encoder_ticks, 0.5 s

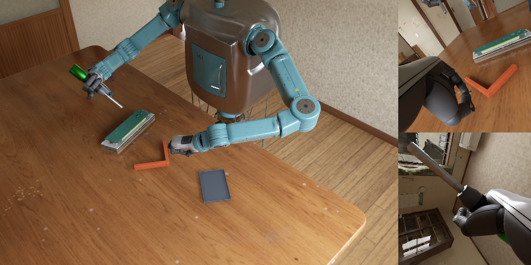R joints 58 27 -47 87 -5 9 19, 678 -44 313, 89 42 -17, -14 61 78, 0, tips 35 64 103, 20 38 67, 5 38 66. L joints 57 65 -62 104 107 -40 -29, 480 210 100, -6 -33 -94, -62 75 -23, 0, tips 18 -39 106, 20 -51 108, 7 -45 63. Torso joints 256. Base. Camera 1092 1010 1044, -51 -57 -64, -74 67 -1
2709,2358,1511,3034,1986,2152,2266,0,35,64,103,20,38,67,5,38,66,2693,2787,1344,3237,3260,1588,1714,0,18,-39,106,20,-51,108,7,-45,63,256,0,0,2048

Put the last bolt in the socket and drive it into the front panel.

2712,2361,1506,3038,1988,2147,2270,0,34,65,102,21,47,57,6,46,59,2694,2800,1300,3330,2998,1758,2179,0,19,-43,105,20,-48,106,7,-45,63,256,0,0,2048
